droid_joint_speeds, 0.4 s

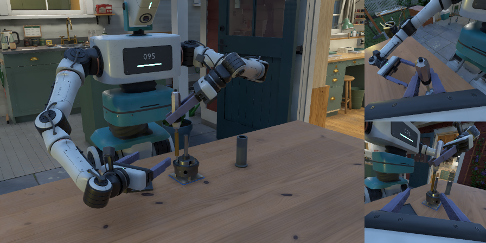R joints 55 33 -65 45 -34 111 -110, 424 -148 110, -53 85 -6, 85 53 0, 100. L joints 79 27 -73 91 -57 75 120, 388 -55 218, -39 -66 -64, -86 50 0, 30. Torso joints 308. Base. Camera 1305 -593 540, -81 51 -30, 54 84 -1

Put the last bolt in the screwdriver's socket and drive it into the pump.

[0.00, 0.00, 0.00, 0.00, 0.00, 0.00, 0.00, 0.22, -0.02, 0.00, -0.01, 0.00, -0.02, -0.02, -0.02, 1.00, 0.000, 0.000, 0.000, 0.000]
